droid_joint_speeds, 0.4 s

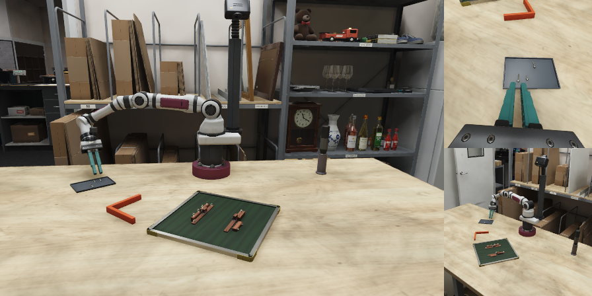R joints 102 79 39 -5 111 8, 31 -477 795, 59 31 -75, 46 -89 0, 11. Camera 1264 -126 1212, -96 13 -25, 13 99 2

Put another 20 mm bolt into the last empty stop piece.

[-0.07, -0.18, 0.45, 0.24, -0.40, 0.11, 0.86]
